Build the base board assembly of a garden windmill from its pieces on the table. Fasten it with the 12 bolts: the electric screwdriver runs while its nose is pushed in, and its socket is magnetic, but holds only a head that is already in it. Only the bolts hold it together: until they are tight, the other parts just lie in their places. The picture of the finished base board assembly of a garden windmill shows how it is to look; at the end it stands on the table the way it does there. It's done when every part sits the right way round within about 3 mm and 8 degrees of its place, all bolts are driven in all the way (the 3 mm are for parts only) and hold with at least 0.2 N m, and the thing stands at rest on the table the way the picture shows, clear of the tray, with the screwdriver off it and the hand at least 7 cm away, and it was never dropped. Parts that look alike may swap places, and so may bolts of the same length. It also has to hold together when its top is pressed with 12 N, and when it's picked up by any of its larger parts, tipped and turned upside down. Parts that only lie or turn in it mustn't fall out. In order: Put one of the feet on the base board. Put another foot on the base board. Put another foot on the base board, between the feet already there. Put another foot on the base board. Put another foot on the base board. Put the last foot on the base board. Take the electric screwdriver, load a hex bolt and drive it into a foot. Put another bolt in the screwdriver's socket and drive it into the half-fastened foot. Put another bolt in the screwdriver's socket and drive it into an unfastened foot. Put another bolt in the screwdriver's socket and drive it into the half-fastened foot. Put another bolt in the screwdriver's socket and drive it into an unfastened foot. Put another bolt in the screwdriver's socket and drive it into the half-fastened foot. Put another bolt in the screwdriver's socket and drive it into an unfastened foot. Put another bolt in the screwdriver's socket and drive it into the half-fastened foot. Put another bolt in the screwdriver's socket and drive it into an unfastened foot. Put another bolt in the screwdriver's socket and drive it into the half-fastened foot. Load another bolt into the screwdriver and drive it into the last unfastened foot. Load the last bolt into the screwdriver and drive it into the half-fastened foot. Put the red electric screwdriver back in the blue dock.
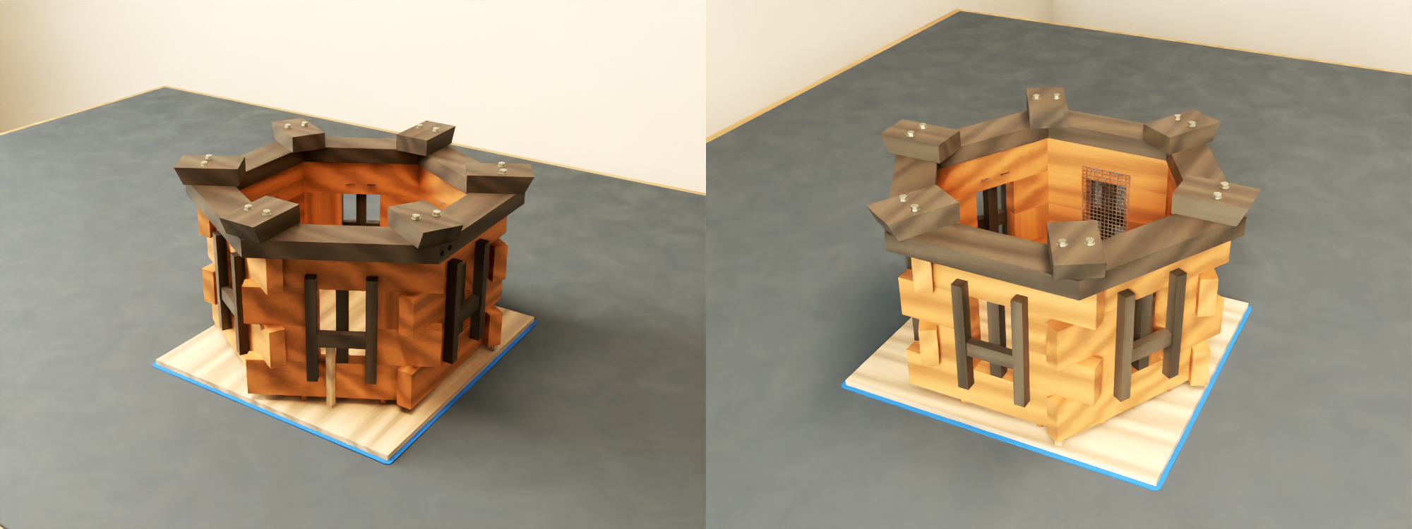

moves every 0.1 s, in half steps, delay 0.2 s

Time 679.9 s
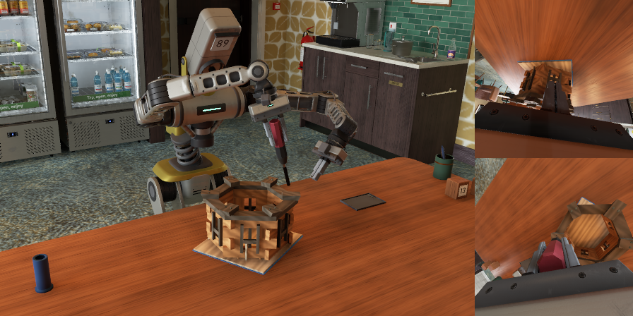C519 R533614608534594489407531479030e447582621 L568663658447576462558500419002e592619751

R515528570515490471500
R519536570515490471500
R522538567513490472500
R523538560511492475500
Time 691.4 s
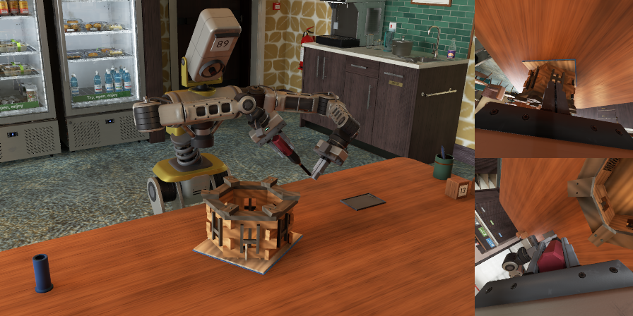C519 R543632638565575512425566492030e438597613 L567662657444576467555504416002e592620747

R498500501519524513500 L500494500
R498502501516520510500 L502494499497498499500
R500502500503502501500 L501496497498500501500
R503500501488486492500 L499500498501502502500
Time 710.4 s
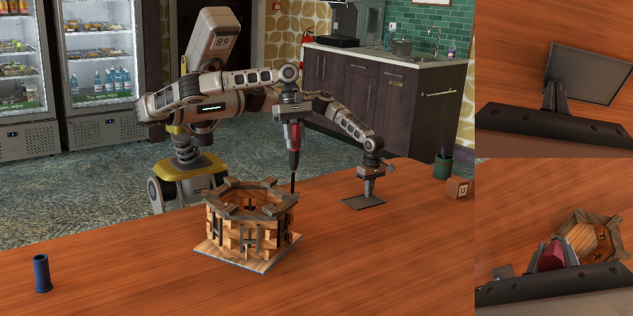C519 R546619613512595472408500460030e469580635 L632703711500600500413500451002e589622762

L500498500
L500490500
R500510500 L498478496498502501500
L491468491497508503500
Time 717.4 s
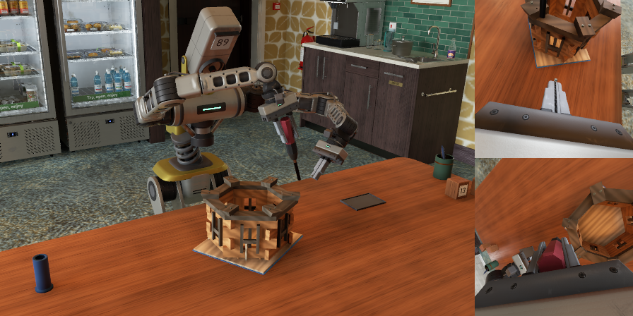C519 R542617624541591493414537465030e451580624 L568663658447575461441500581002e592621751

R500544548525500469500
R505540540520498476500
R509532529513498485500
R511522519506500493500
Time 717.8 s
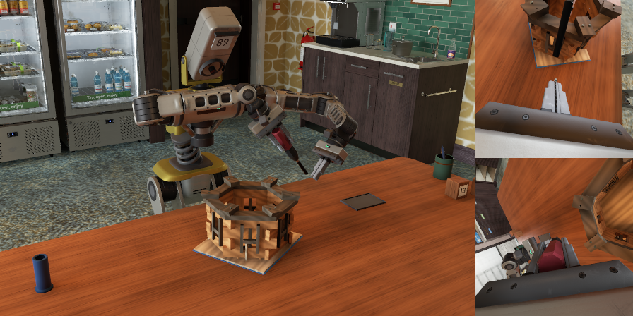C519 R542626635564576510427564475030e438591615 L568663658447575461441500581002e592621751

R508512512503500497500
R504506505501500497500
Re501494502 L500498500
hold
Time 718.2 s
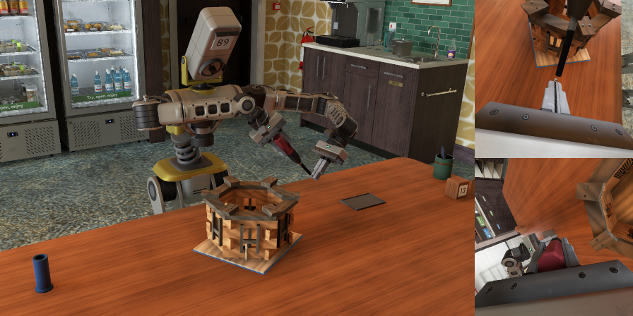C519 R544631638568572513431569477030e437596613 L568663658447575461441500581002e592621751

hold
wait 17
L498496501
L496494500
L497494499
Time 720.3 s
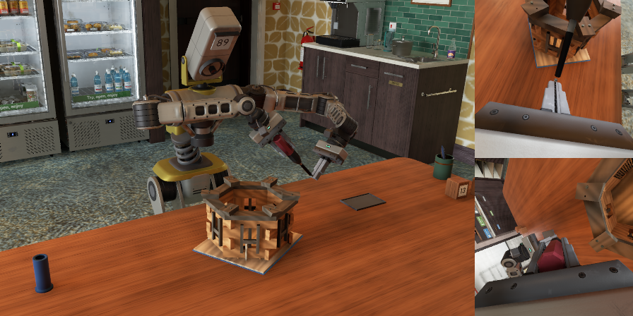C519 R544631638568572513431569477030e437595613 L568663658447575461441500581002e592621751

R500498500503504501500 L497496497
R498500501511512506500 L498496496
R498500501517520512500 L498496496497498499500
R498500501519524513500 L497498497497496497500
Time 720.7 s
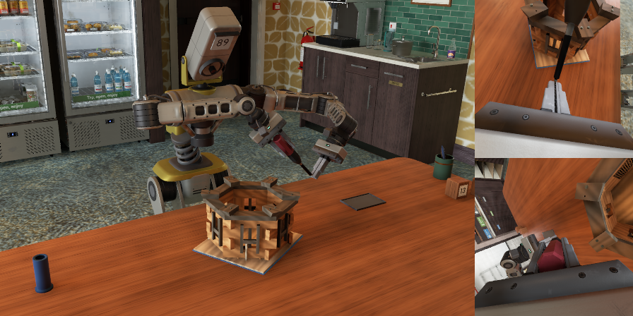C519 R544631638568572513431569478030e437595613 L568662658447575461441500581002e592621751

R498502501519524513500 L496500500
R498502501519522513500 L496498500497498499500
R498502501519522513500 L498496501497498499500
R499502503517524514500 L500496500497498499500
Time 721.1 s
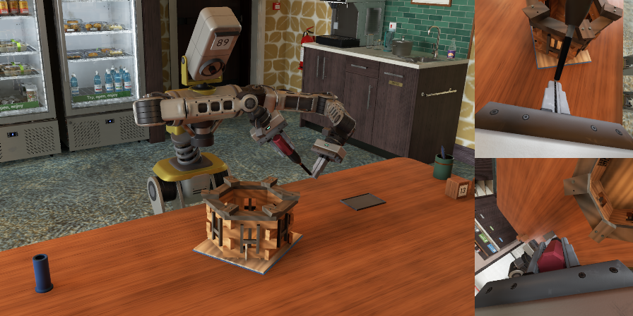C519 R543631638563577512422563500030e439593614 L567661658449576459440502580002e592620752

R499502503513516509500 L499496498
R501500502497498499500
R503500501486482489500 L497498497501502502500
R503500501482476484500
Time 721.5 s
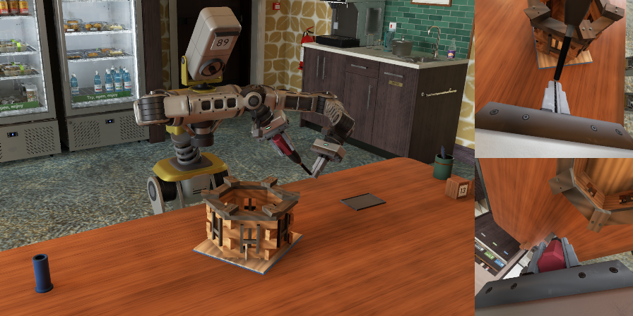C519 R543632638557581513418554520030e441592615 L567661658450576458439504579002e592620753

R501500502483476486500 L497498499501502502500
R503500503481476487500 L497498499502504504500
R503500503480476485500
R503500501483476486500 L499498498501502502500
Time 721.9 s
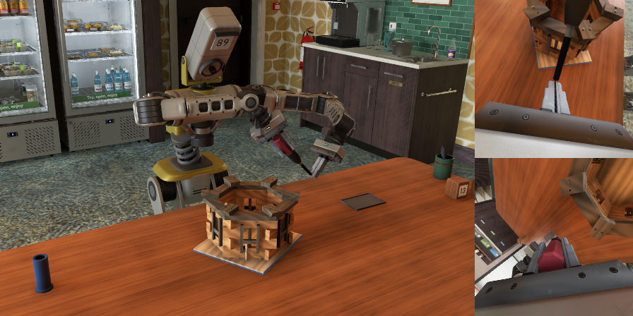C519 R543631638562577512422563501030e439593614 L567661658449576459440502580002e592620752

R501498502483476486500 L497496499501502502500
R502498504480476485500 L497498499501504502500
R502500504481474487500 L499498498502504504500
R503500501483476486500
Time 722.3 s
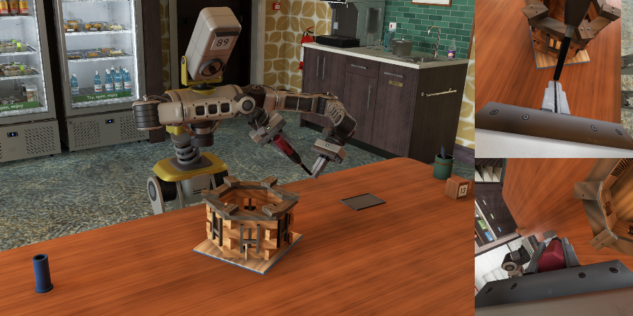C519 R544631638568572513431569478030e437596613 L567661658447576461441500581002e592621751

R501500502483476486500 L500498500501502502500
R502498504481476487500e492508497 L498498501501502502500
R502498504481476487500 L499498498501502502500
R501498502481476487500 L500500500503502501500
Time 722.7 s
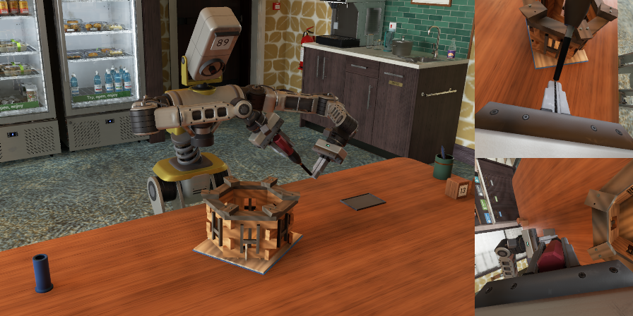C519 R544631638573566515445571457030e434599612 L567661658445576464443498582002e592621750

R501498502481476487500 L500498500503504501500
R501498502483476488500
R501498502483478488500 L500498500502502504500
R499498503481478487500 L500498500502502504500
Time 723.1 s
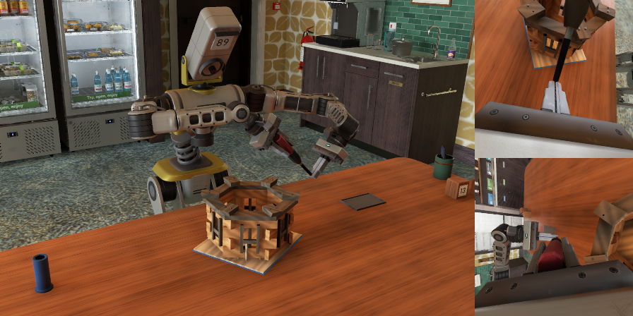C519 R545630639577561519462568437030e432602611 L567661658444576466445496583001e592621748

R499498503483480488500 L500500500
hold
R500498500498496501500
hold
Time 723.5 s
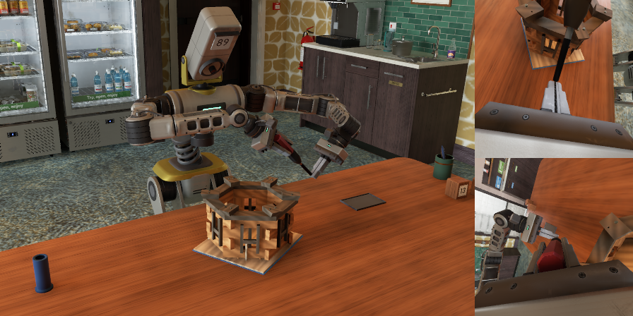C519 R545630639579556524480562424030e431607611 L567661658442575468446495584002e592621747

hold
R498500501500500500500
hold
hold
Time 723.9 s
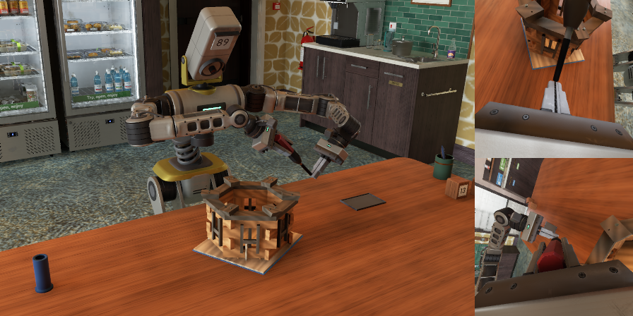C519 R545630639579556525481561423030e431607611 L567661657442575468446495584002e592621747

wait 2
R498498501498498501500
R499498503491490495500
R499498503484480490500
R499498503481474487500
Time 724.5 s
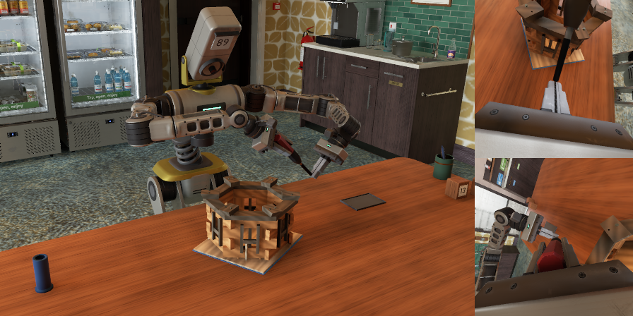C519 R545630639579556525482560422030e431607611 L567661657442575468446495584002e592621747

R499498503480474485500
R499498503480474485500
R499498503481474487500
R499498503487484491500
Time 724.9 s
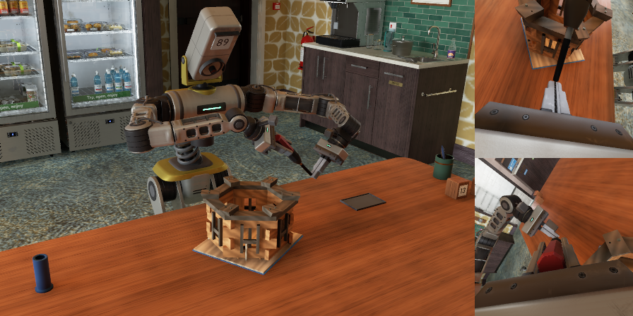C519 R545630640580551532504549413030e431612610 L567661658442575468446495584002e592621747

hold
hold
hold
hold
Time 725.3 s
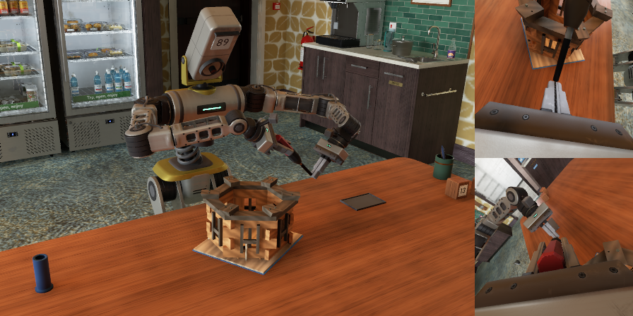C519 R545630640580549535514541410030e431615610 L567661658442575468446495584002e592621747

L501502502
L504506505
R500498500503504503500 L507508506502500499500
R498498496510512508500
R497496497517520514500 L503504503
R499498498520524515500
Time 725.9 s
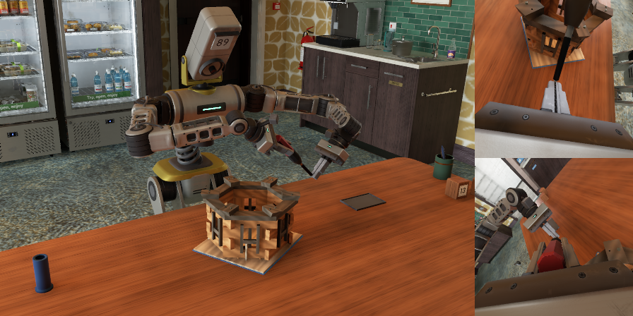C519 R545630640580550534511543411030e431615610 L568662658442575468446494584002e592621748

R499500498519524513500e500470500
R499500498519524513500 Le500500500
R499498498519524513500e503474503
R499502498520524515500
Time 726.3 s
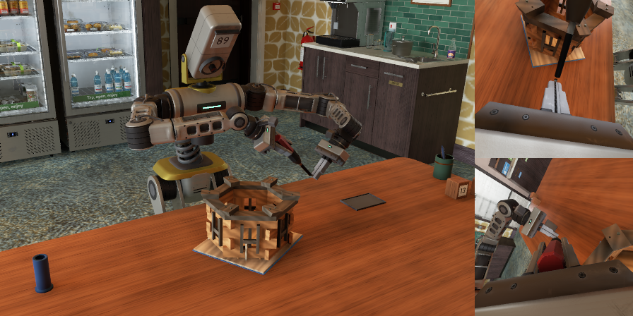C519 R545630639579554528490556418030e431609610 L568662658442575468446494584002e592620748

R499496498519524513500
R497502499519524513500
R499500498519524513500
R499500498519522513500
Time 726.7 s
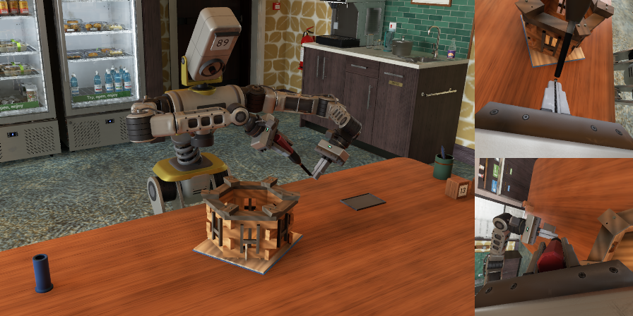C519 R545630639578559521469565431030e432604611 L568662658443575468446494584002e592622748

R499500498519524513500
R497500499519524513500
R497498499519524513500
R499500498521524512500
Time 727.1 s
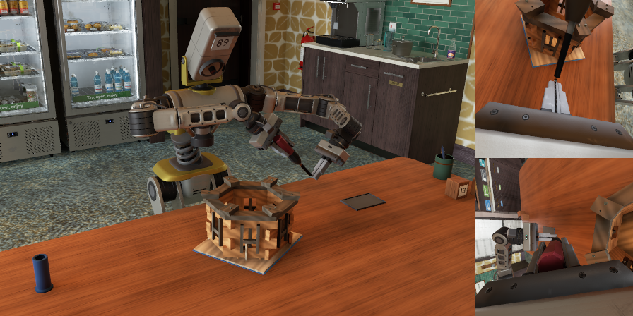C519 R544631638574565516451570448030e433600612 L568662658443575468446494584002e592622748

R499500498519524513500
R498500501519522513500
R498500501516518510500
R497498499507510506500
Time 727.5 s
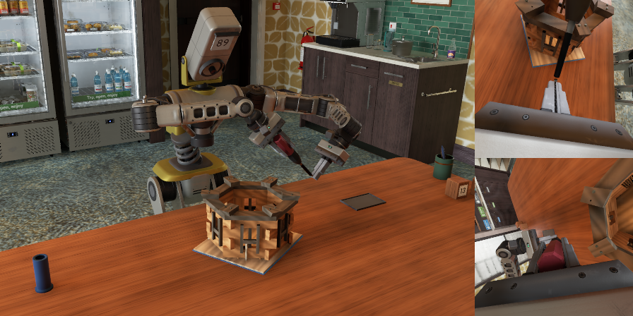C519 R544631638570570513436570469030e436597613 L568662658443575468446494584002e592622748

hold
hold
hold
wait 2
R500498500502500499500
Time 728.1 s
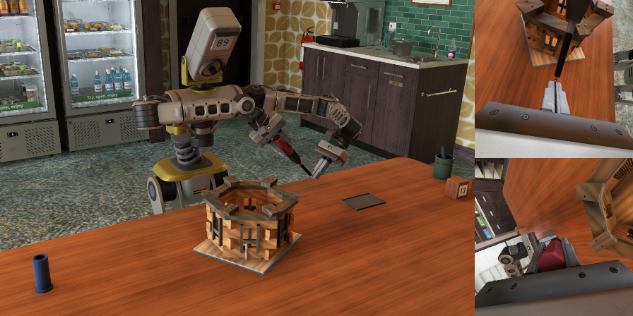C519 R544631638568572512431569477030e437596613 L568662658443575468446494584002e592622748

hold
R500498500
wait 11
L497498499
L495496498
L494496496
R500498500503502501500e501490502 L497496497
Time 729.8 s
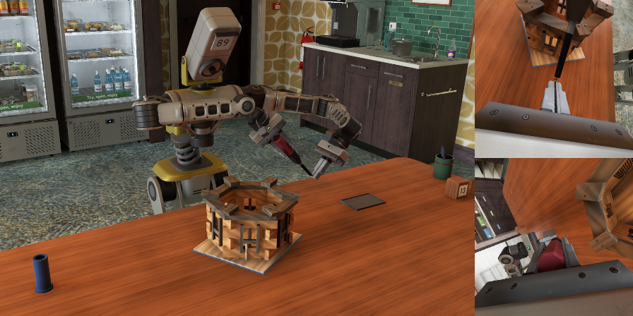C519 R544631638568572513431569477030e437596613 L568662658442575468446494584002e592622748

R498500501510512507500 L498496496
R498500501516520510500 L498498496497498499500
R498502501519522513500 L497500497
R498500501519522513500 L496498500497498499500
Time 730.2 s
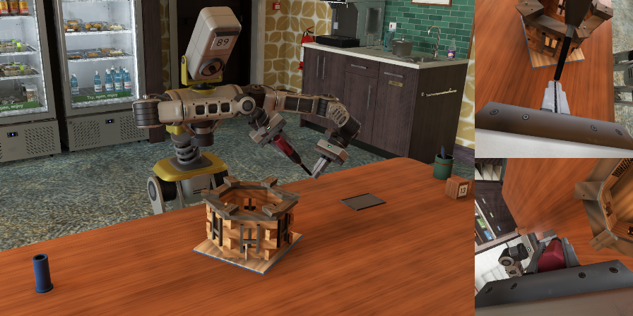C519 R544631638567573512429568482030e437594614 L567662658443576468446494584002e592621747

R499500503519524513500 L496496502497498499500
R499502503519524513500 L497496503497498499500
R498504501519524513500 L501494502497496499500
R500504500513518509500 L501494497
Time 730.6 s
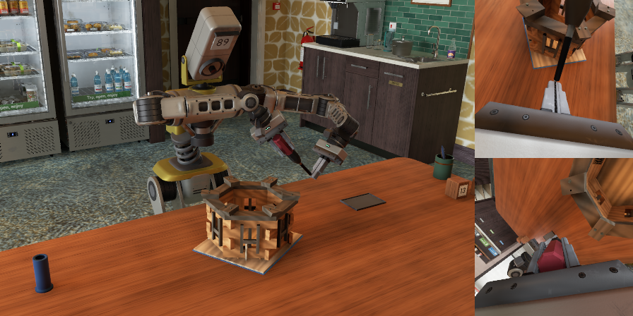C519 R543631638561578512421561505030e440592615 L567662658444576466444496583002e592621748

R501502502500498500500 L498498496498500501500
R501500502487484491500 L497500497499502503500
R501498502483478486500 L497498499501504502500
R503498501482476484500 L497498499501504502500
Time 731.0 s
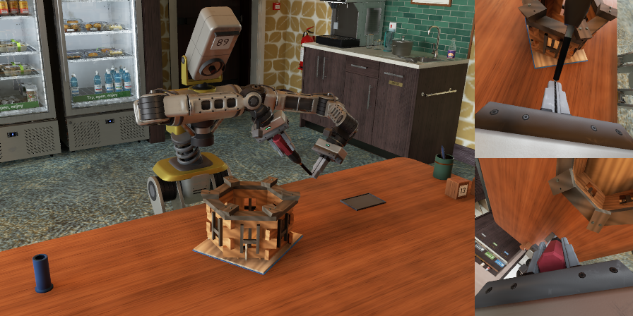C519 R543632638558581513419556517030e441591615 L567661658445576464443498582002e592621749

R503498501480474485500 L499498498502502504500
R503500503481476487500 L497498499502502504500
R503500503483476486500 L497498499501504502500
R503500501483476486500 L499498498501504502500
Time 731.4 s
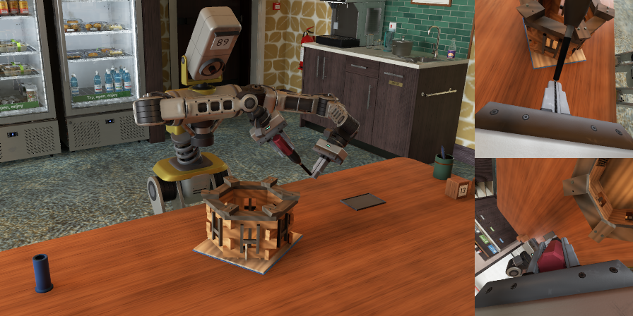C519 R543631638564576512424565495030e438593614 L567661658443575467445496583002e592621748

R503498503483476486500 L499498498501502502500
R503498503483476486500 L497498499501502502500
R502496504483476486500 L500498500503502501500
R501498502483476486500 L500498500503504503500
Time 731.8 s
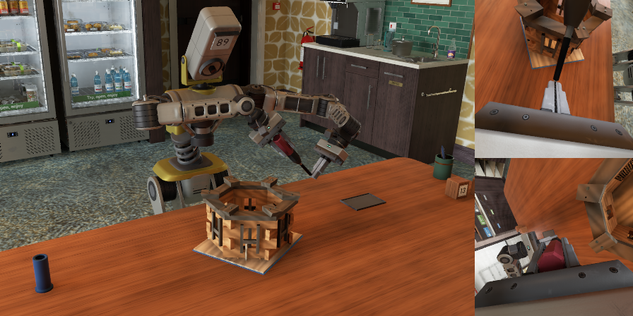C519 R544631638569571513434570473030e436596613 L567661657442575469447494584002e592622747

R501498502483476486500
R501498502483476486500 L500500500501502502500
R500498504483476486500 L498500501503502501500
R499498503481476487500 L500500500503502501500
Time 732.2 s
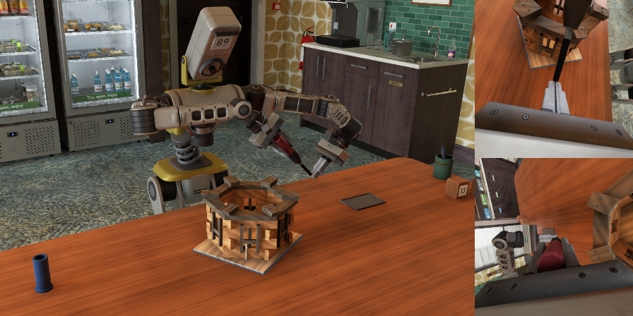C519 R544631638574565516448571452030e434600612 L567661657440575471449492585001e592622745

R501496502483476486500 L500498500501502502500
R501496502483478486500e495512498 L500498500501502502500
R502498504483478486500 L500500500503502501500
R501498502483480488500 L500500500503502501500
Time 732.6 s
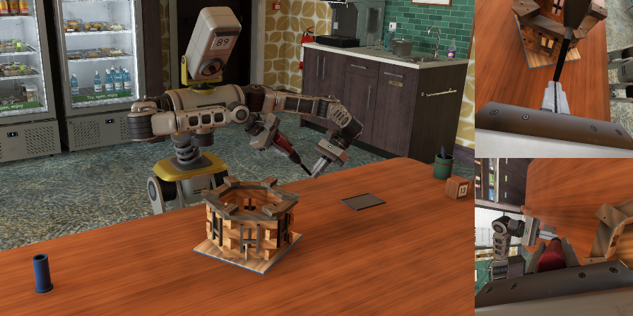C519 R545630639577560521466567434030e432604611 L567661658439575473450490586002e592622744

R501498502490488493500 L499500498501502502500
hold
hold
L500498500
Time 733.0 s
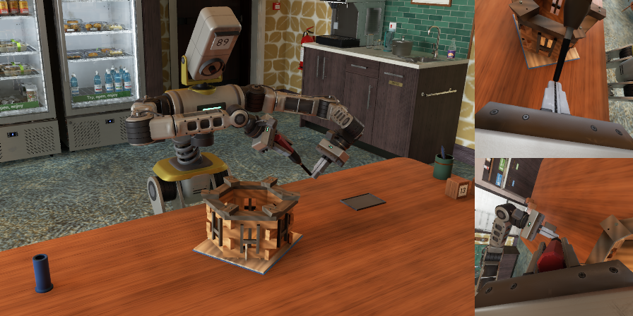C519 R545630639579556524480561423030e431606611 L567661657438575475452489587002e592622743

hold
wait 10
L498500501500500500514
L498500501500500500510
hold
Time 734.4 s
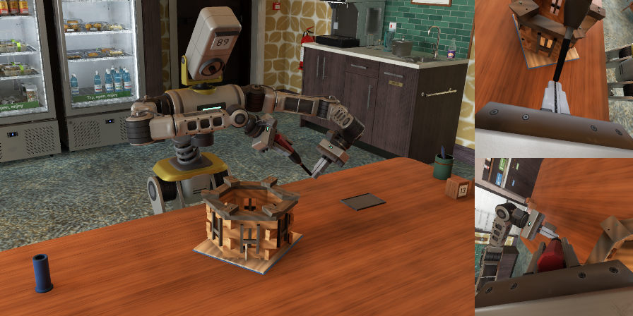C519 R545630639579556524480561423030e431606611 L567661657438575476452489587002e592622743

hold
hold
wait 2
L504496500
R499496498 L509492505500500500505
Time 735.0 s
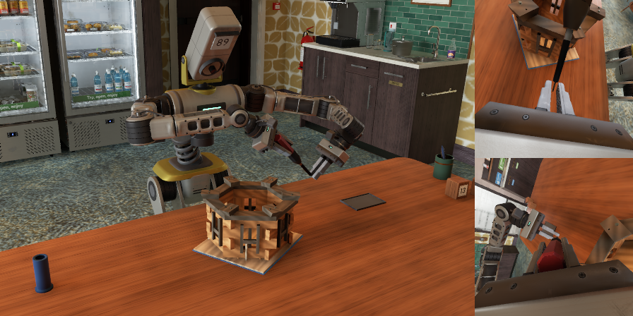C519 R545630639579557525480561423030e431606611 L567661657438575475452489587012e592622743

R498492496501500502500 L518484510
R497484493498502505500 L529478515500500500512
R495470485493506514500 L541474523
R497454475491510524500 L550474532500500500516
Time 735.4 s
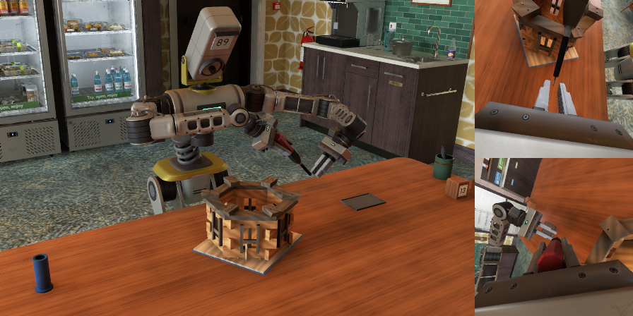C519 R545629639578558524480560423030e431606611 L570659659438574475452489587028e592622743

R499442465487514534500 L557474538
R502436457482516541500 L561476536500500500511
R506438451476520544500 L555480534
R509448452476522544500 L546482529500500500504
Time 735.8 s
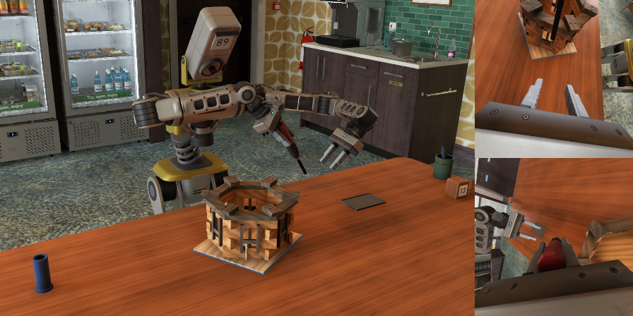C519 R544619632564575513461547421030e437594614 L581653666438574475452489587056e592620747

R510462456477520541500 L533486520
R509478458477518537500 L521492512
R507494466480516529500 L510496507
R504502476485512520500
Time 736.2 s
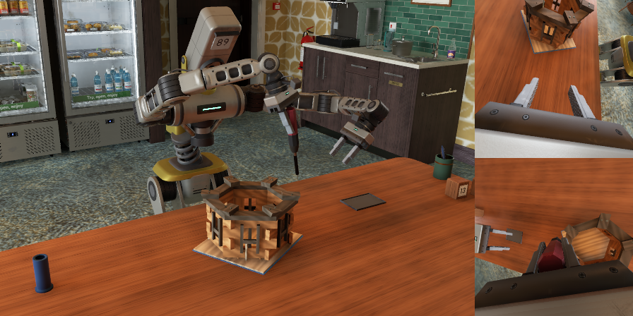C519 R546609622536593491439516423030e455578626 L591649671438574475452489587060e592618749

R502506486492506510500
R502508495
R499506498498500501500
hold
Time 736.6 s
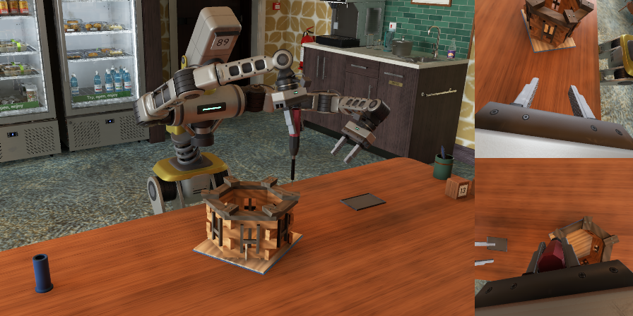C519 R547609618523595480432501427030e465576635 L591649672438574475452489587060e592618749

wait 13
R500500500
R500506500
R500510500
R500510500
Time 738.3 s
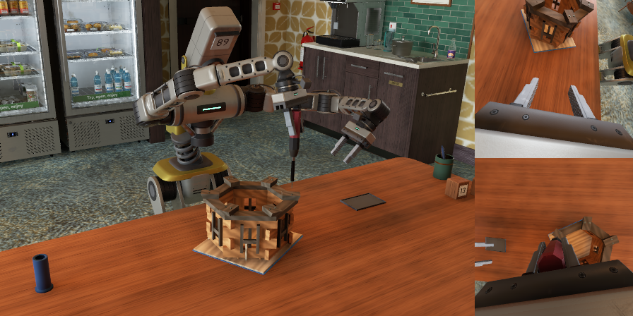C519 R547610618523595480432500426030e465577634 L591649672438574475452489587060e592618749

R498508501
R498506501
R500504500500504500500
R500504500500510500500
